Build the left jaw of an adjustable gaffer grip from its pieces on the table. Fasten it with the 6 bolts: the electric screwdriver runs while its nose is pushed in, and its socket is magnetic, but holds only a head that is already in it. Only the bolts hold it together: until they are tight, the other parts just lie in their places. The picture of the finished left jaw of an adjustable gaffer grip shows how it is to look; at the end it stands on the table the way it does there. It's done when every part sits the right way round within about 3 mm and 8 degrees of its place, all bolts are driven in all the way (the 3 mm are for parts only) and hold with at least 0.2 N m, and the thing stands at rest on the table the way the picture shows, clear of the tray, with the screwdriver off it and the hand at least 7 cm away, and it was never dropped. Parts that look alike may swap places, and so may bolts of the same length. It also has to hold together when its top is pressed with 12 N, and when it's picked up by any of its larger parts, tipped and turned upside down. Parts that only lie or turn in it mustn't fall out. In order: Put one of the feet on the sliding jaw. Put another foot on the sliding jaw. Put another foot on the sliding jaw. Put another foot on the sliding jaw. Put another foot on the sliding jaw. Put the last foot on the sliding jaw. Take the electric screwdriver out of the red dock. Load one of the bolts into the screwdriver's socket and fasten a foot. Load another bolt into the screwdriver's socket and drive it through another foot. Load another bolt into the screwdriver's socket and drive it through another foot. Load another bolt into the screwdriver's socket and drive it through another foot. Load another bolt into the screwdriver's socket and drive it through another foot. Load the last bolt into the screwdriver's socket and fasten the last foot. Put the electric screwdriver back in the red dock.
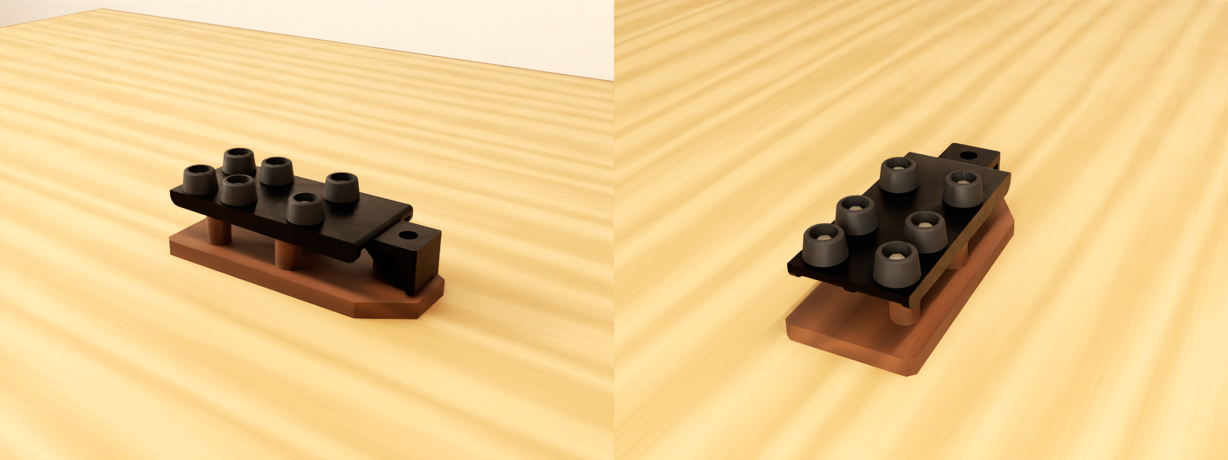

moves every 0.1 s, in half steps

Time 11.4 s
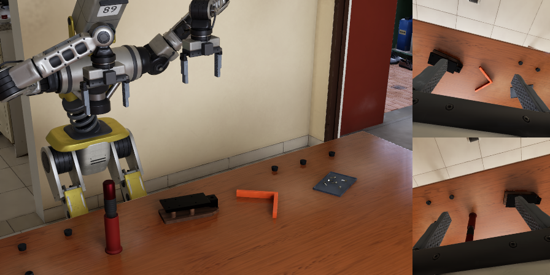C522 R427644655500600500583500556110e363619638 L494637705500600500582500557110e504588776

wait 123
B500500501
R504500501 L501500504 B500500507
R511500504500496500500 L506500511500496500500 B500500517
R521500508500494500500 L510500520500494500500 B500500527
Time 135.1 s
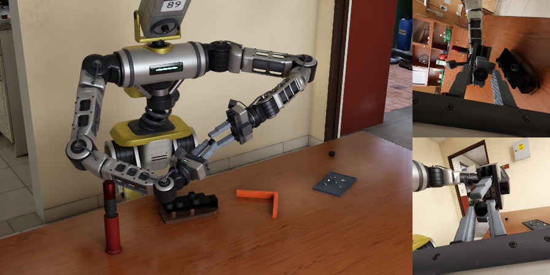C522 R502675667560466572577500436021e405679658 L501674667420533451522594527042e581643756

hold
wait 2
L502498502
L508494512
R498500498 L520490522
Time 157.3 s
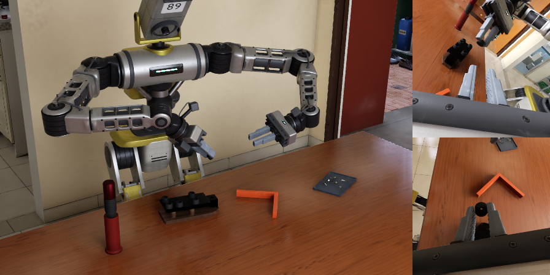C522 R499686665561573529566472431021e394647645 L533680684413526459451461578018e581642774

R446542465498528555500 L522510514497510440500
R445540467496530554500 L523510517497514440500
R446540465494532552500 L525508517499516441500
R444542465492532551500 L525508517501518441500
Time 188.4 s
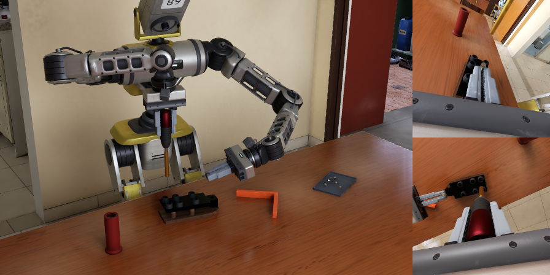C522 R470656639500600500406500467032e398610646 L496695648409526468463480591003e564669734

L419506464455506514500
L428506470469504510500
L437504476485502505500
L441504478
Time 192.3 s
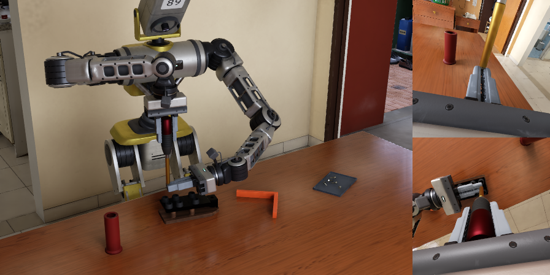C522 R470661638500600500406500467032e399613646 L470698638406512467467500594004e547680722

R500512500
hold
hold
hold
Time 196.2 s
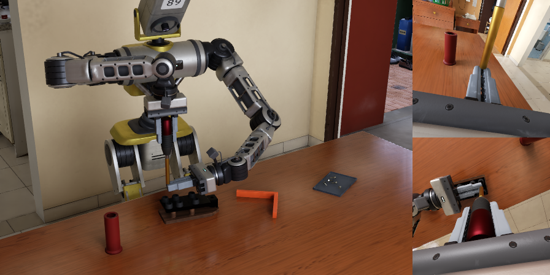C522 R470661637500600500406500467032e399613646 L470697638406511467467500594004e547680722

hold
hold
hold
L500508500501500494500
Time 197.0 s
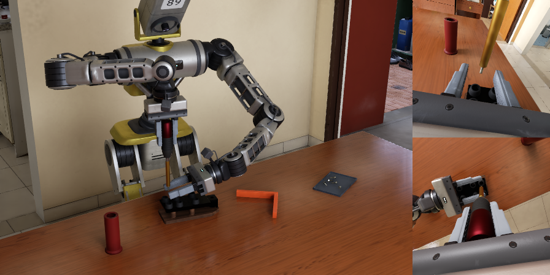C522 R470664637500600500406500467032e399614645 L469702637410529469467500594044e550674719

R504538499 L500530500510500469500
R504534499 L502522502507500477500
R502526500 L502514502505500485500
R500514500 L500506500503500493500
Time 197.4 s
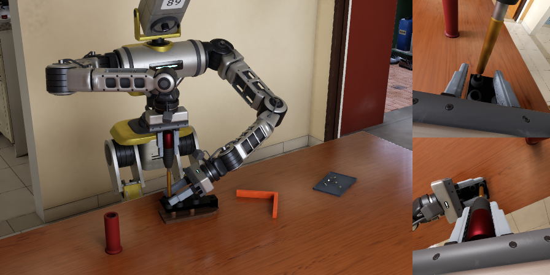C522 R471672637500600500406500467032e399618644 L469707638416546470467500594044e551667715

hold
hold
hold
hold
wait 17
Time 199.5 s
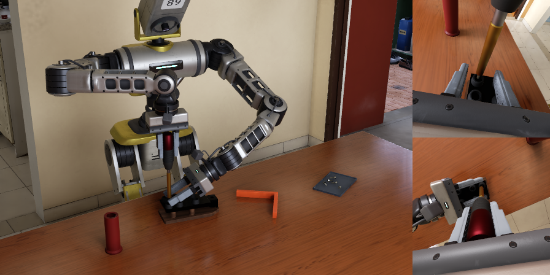C522 R471672637500600500406500467032e399618644 L469707637417547471467500594044e551666714

hold
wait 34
R498504502
R498510502
R498512502
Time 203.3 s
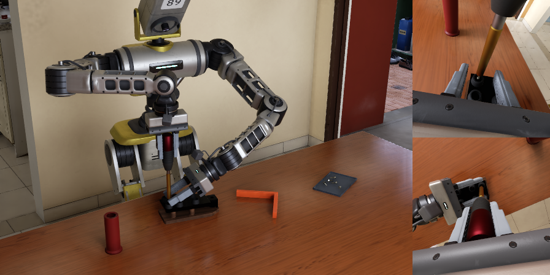C522 R471673637500600500406500467032e399619644 L469707637417547471467500594044e551666714

R500508500
R500506500
R500506500
R500506500
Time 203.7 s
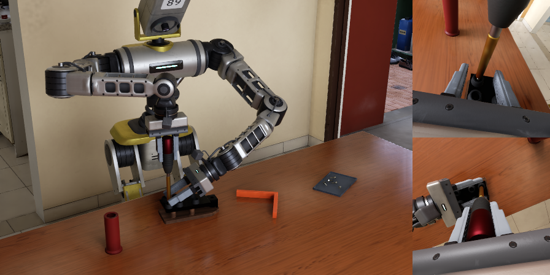C522 R471675637500600500406500467032e399619644 L469707637417547471467500594044e551666714

R500504500
hold
hold
hold
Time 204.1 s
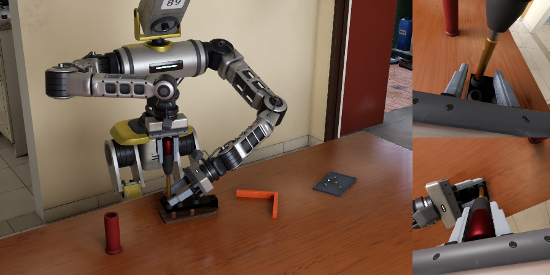C522 R471676637500600500406500467032e399620644 L469707637417547471467500594044e551666714

hold
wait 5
R500500500
R500502498
R498504500
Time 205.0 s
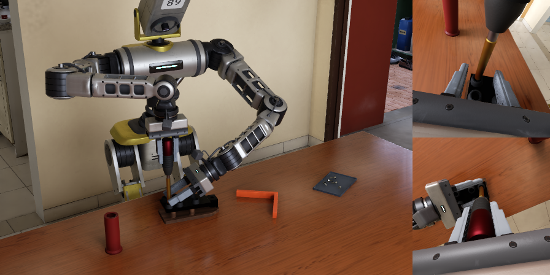C522 R471677637500600500406500467032e399620644 L469707637417547471467500594044e551666714

R500506500
R500504500
R500502500
hold
R500502500
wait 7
R500502502
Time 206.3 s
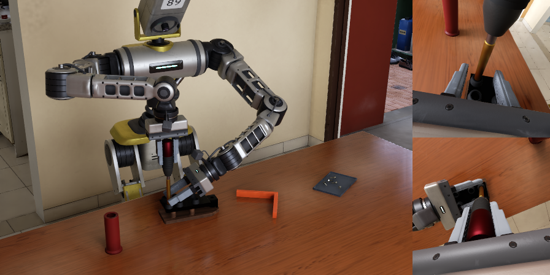C522 R471677637500600500406500467032e399620644 L469707638417547471467500594044e551666714

hold
R499502504
R497502504
hold
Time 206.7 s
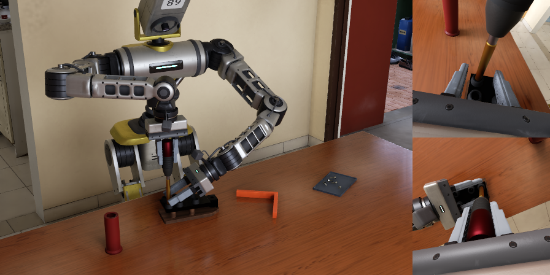C522 R470678637501600499406500467032e398620644 L469707638417547471467500594044e551666714

hold
R500502500
R502502498
hold
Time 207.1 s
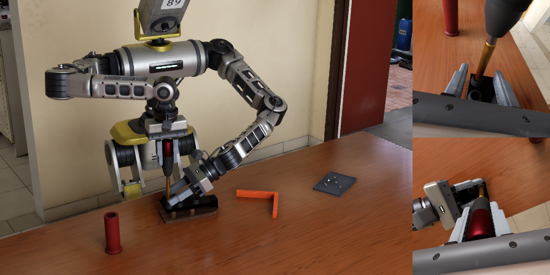C522 R471678637500600500406500467032e398621644 L469707638417547471467500594044e551666714

hold
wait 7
R500506500
R500510500
R500512500
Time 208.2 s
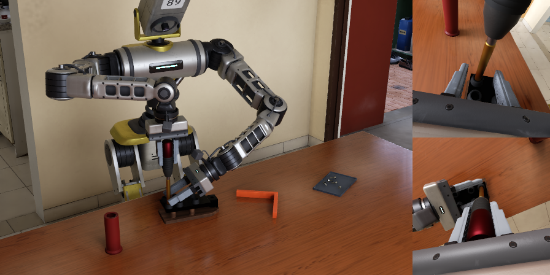C522 R471678637500600500406500467032e399621644 L469707638417547471467500594044e551666714

R500512500
hold
R498510498
hold
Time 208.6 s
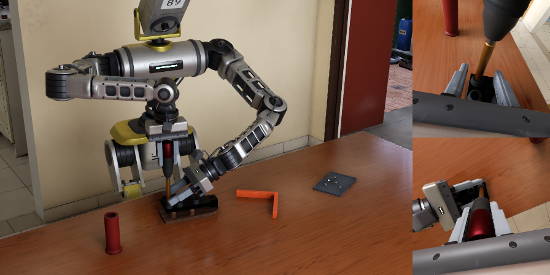C522 R471679637500600500406500467032e399621644 L469707638417547471467500594044e551666714

hold
hold
R500510500
hold
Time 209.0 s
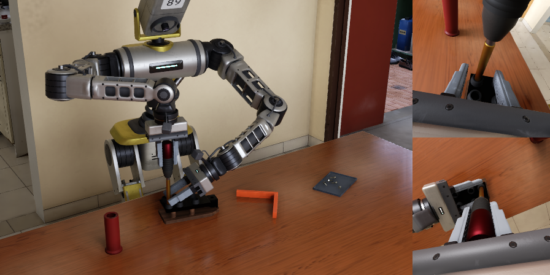C522 R470679637500600500406500467032e399621644 L469707638417547471467500594044e551666714

hold
hold
hold
R500510500
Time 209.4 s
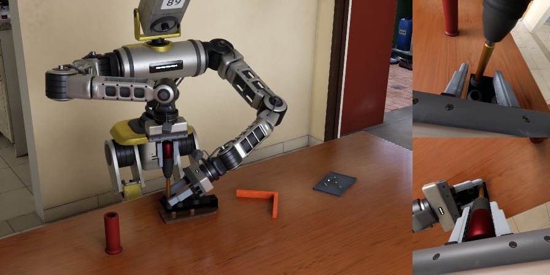C522 R471679637500600500406500467032e399621644 L469707638417547471467500594044e551666714

hold
R500510498
hold
hold
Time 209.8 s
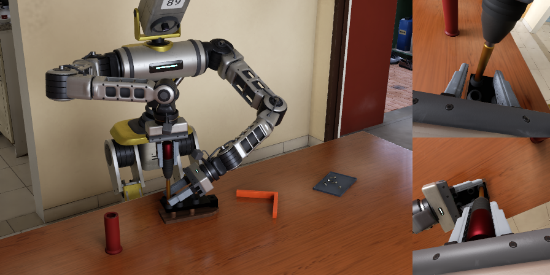C522 R471679637500600500406500467032e399621644 L469707638417547471467500594044e551666714

hold
R500510500
hold
hold
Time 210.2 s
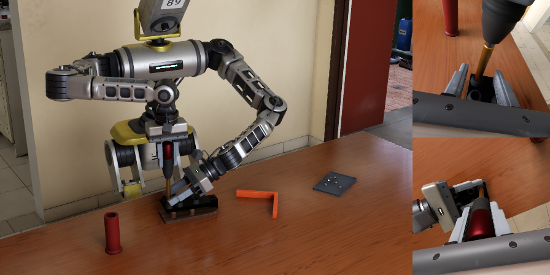C522 R471679637500600500406500467032e399621644 L469707638417547471467500594044e551666714

R498510498 L500500500500500500471
L502500498
R500510500 L503500496
R500510500
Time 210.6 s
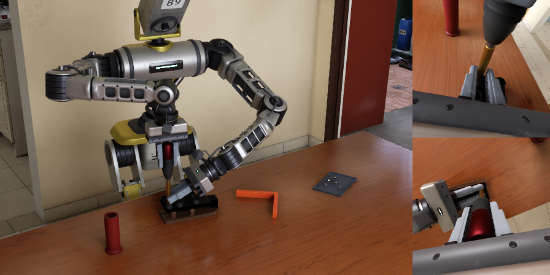C522 R471680637500600500406500467032e399622644 L469707637417547471467500594015e551666714

L500502498
L500506498
R498510498 L500510498
L500510498
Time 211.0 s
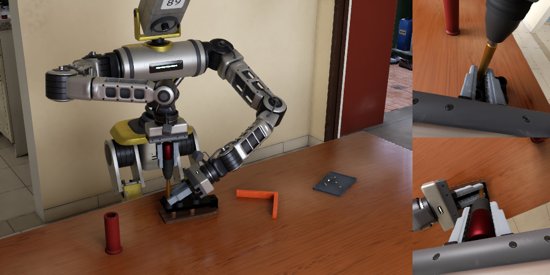C522 R470680637500600500406500467032e399622644 L470708637417547471467500594015e551667714

L500506498
R500510500
hold
hold
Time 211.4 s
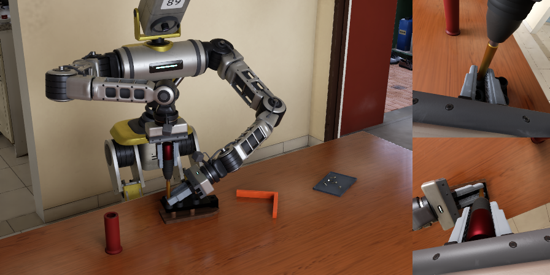C522 R471680637500600500406500466032e399622644 L470708637416547471467500594015e550667714

hold
hold
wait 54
R498504498
R498496498
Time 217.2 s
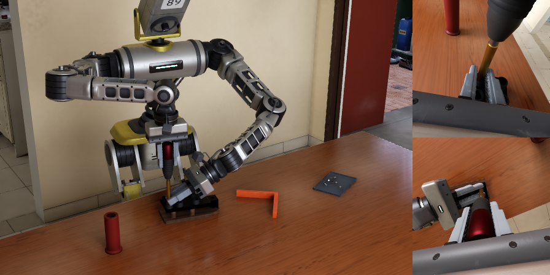C522 R471679637501600500406500467032e399622644 L470708637416547471467500594015e550667714

R500486498
R500478500
R500464500
R498456500 L500504500500500498500
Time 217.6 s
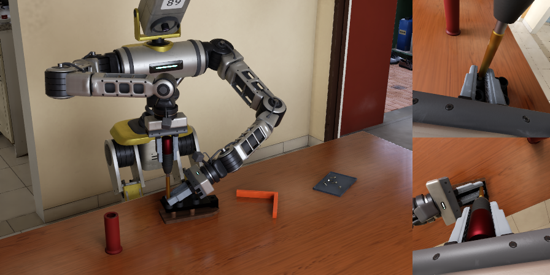C522 R470674637500600500406500467032e398620644 L470708637416547471467500594015e550667714

R498444500 L504498503
R498424500e502460509 L513488505
R500420498 L527476509
R502434498 L540470514
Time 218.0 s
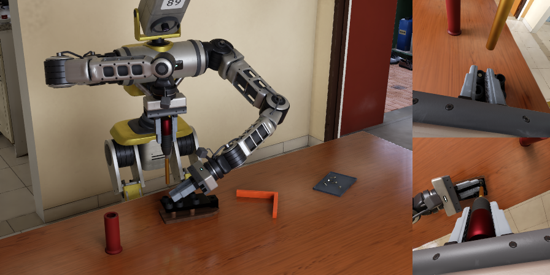C522 R470659637501600500406500467032e399613646 L474705638417547471467500594015e553665715

R500462498 L550472518
R500484500 L553476518
L561484524505498497496
L572492528514494490500
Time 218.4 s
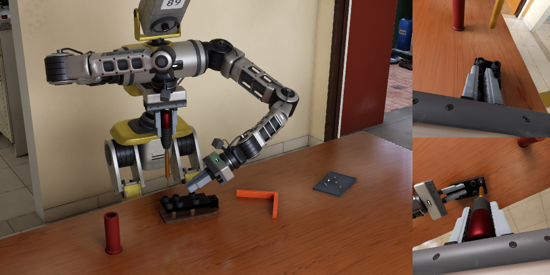C522 R470656637500600500406500467032e399611646 L486701643418550471465498594011e561662722

R498498508 L583500534521492484500
R494498521 L592504540524490482500e544448535
R490498533 L598506541524488482500
R486500540 L602506540524488482500
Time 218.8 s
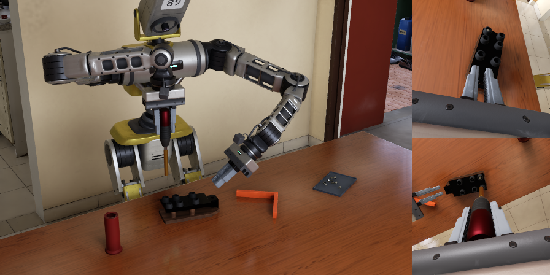C522 R469656642500600500406500467032e398611646 L507701651428564474457488589011e571651730

R487500538 L602506540522488482500
R490500531 L600504544522488482500
R494498519 L600504544522486480500
L600504542522484480500
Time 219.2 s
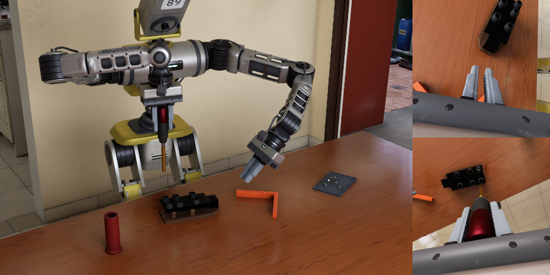C522 R467656647500600500406500467032e395610647 L529702660441578479445481581011e577644740

L602506540522482480500
L604508541521482478500e512470531
L604508542521482478500
L601508544519482477500
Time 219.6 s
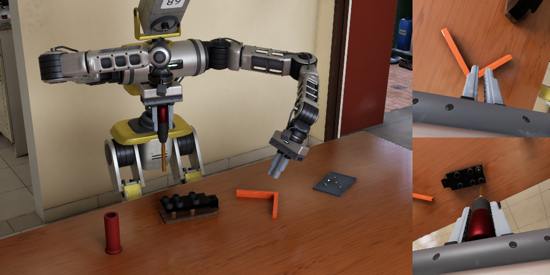C522 R467656647500600500406500467032e395610647 L551703669457589484431479570011e580638747

L601508544519482477500
L602508540517480477500
L603510538516480479500
L604516541514482478500
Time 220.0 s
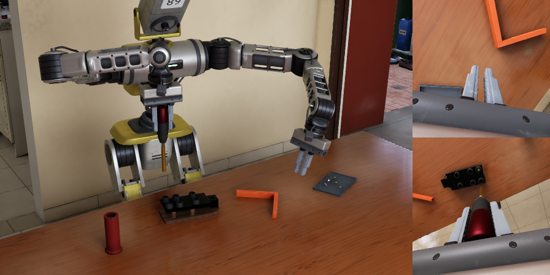C522 R467656647500600500406500467032e395610647 L574706678474596491419483556011e581636753

L604520541512482478500
L603520538512480478500e502492509
Re502498500 L600520540512480478500
L596518539511480476500
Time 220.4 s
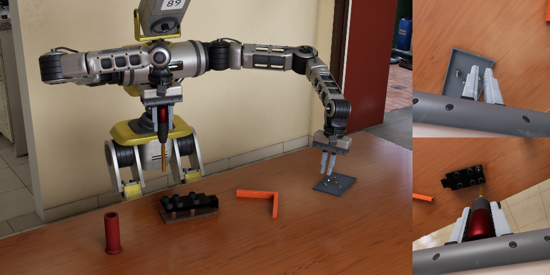C522 R467656647500600500406500467032e395610647 L596710687491600497410493542011e582634755

L581526534508484479500
L558538526505488485500
L534538513
L515530505501498496500
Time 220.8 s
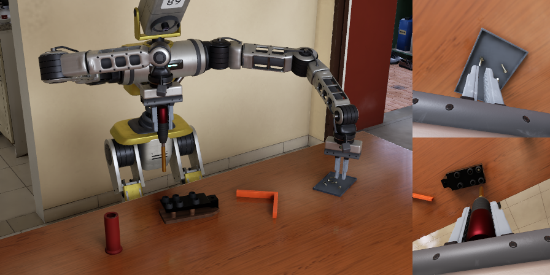C522 R467656647500600500406500467032e395610647 L607717692500600500406500535011e581636754

L502520500
hold
hold
hold
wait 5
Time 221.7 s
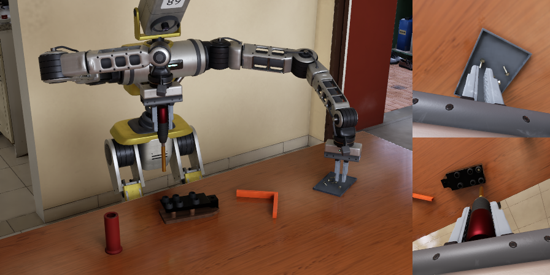C522 R467656647500600500406500467032e395610647 L607719691500600500406500535011e581637753

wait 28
L502504500
L502514500500502500500
L500520500
L500520498500502500500
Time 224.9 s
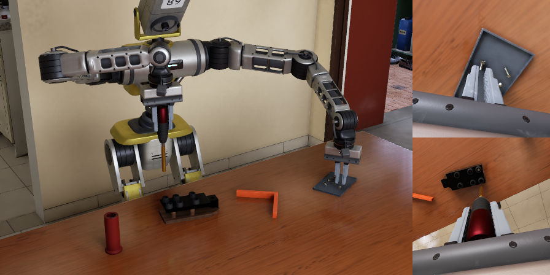C522 R467656647500600500406500467032e395610647 L607721691500600500407500536011e581638753

L502518500
L500516500
L500510500
L500504500
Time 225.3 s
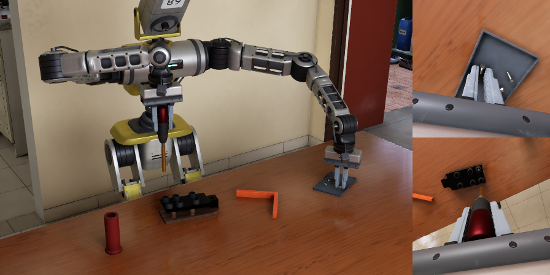C522 R467656647500600500406500467032e395610647 L607724691500600500407500537011e581640751

hold
L500502500500500500489
hold
hold
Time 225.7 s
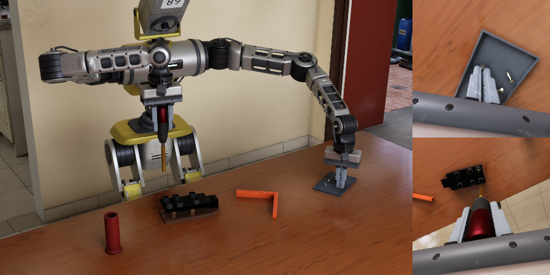C522 R467656647500600500406500467032e395610647 L607724691500600500407500537003e581640751

hold
hold
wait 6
L502500500500500500509
L502488500
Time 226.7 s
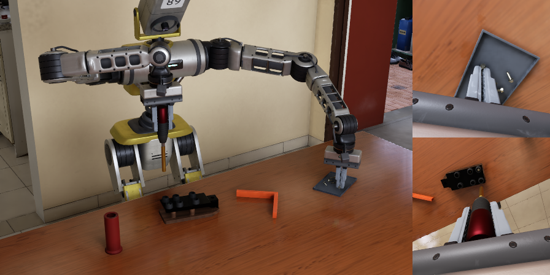C522 R467656647500600500406500467032e395610647 L607724691500600500407500537003e581640751

L500472500
L490454498500500500509
L479446494500502502500
L460450486496508511500
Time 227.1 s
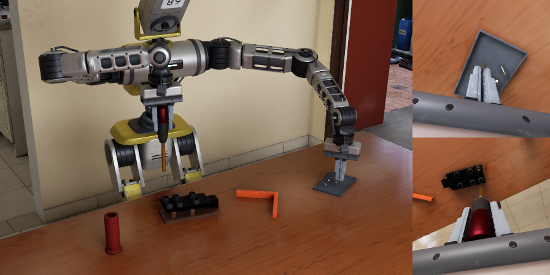C522 R467656647500600500406500467032e395610647 L605716691500600500407500537003e581636754

L439458480492514523500
L419460476488518530500
L407456474486518530500
L402456471486518530500
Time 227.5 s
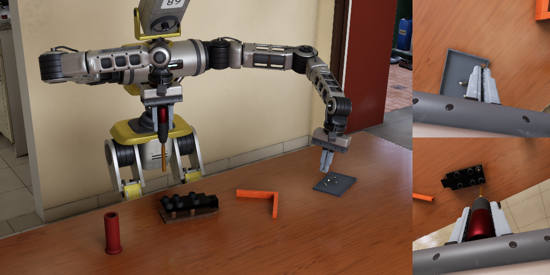C522 R467656647500600500406500467032e395610647 L589707686481598493414487549003e582634757

L401460467486518530500
L401470467484518530500
L402476469482518529500
L402480471480516529500
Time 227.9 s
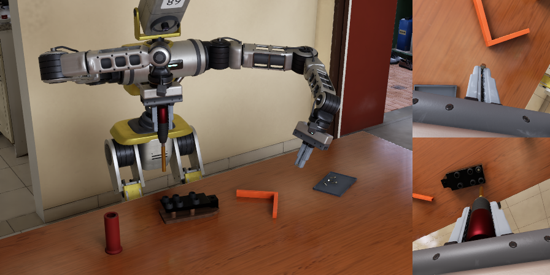C522 R467656647500600500406500467032e395610647 L567699679459590486425476562003e582636757

L400482468478516528500
L398486468478516528500e498512487
L398490468478516528500
L399492466476514528500
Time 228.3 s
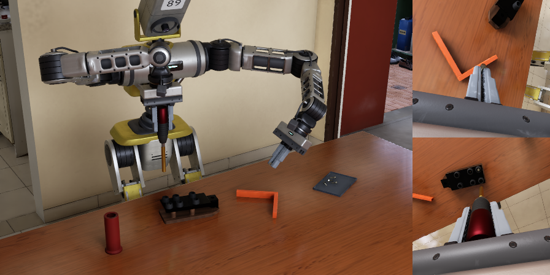C522 R467656647500600500406500467032e395611647 L545696672439576479439472575003e581639754

L399494466474514528500
L398496468474514528500
L400496468474512528500
L402496469474510528500
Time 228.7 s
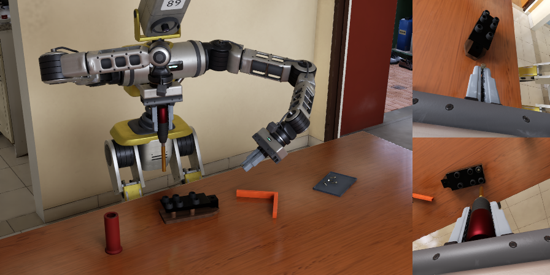C522 R467656647500600500406500467032e395610647 L523695665423557473453476585003e579647748

L402498471473508525500e481544470
L402500471473508523500
L402500469475506524500
L403502467475506524500
